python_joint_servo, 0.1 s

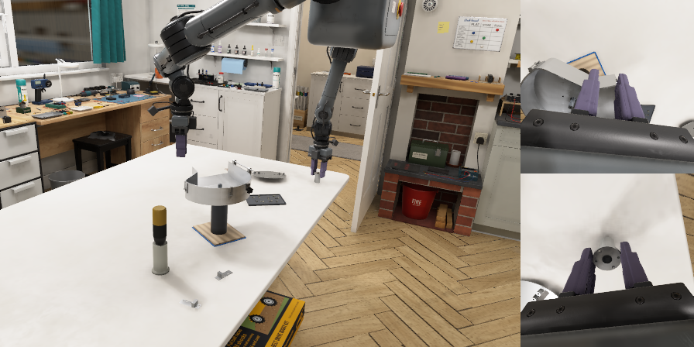R joints 33 58 -115 49 -11 13 29, 213 -622 42, 0 -1 -100, -95 31 0, 36. L joints 61 6 -83 57 -76 -26 -16, 501 23 252, 0 0 -100, 45 -89 0, 24. Torso joints 686. Base. Camera -234 1131 652, 36 -87 -33, -91 -40 6
right.servo_j([0.573, 1.006, -2.013, 0.851, -0.198, 0.234, 0.502])
right.gripper.move(0.036)
left.servo_j([1.059, 0.098, -1.451, 1.001, -1.331, -0.453, -0.285])
left.gripper.move(0.024)
torso.move(0.686)
base.move(0.000, 0.000, 0.000)

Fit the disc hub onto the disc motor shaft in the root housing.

right.servo_j([0.604, 1.056, -2.013, 0.924, -0.219, 0.208, 0.489])
right.gripper.move(0.028)
left.servo_j([1.060, 0.097, -1.451, 0.999, -1.331, -0.453, -0.286])
